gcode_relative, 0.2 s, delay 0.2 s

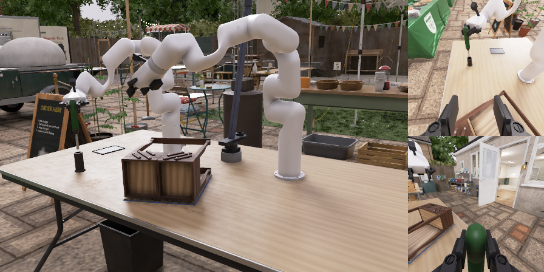R 504 -500 299, 64 76 -12, 77 -64 0, 29. L 489 -96 387, -7 -78 -62, -100 9 0, 58. Camera 1466 958 544, -77 -59 -23, -60 80 -3

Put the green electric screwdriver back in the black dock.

T1 G91 G1 X-0.7 Y-0.8 Z-13.8 A0.0 B0.0 C0.0 S0.0
T2 G91 G1 X0.0 Y-0.1 Z0.0
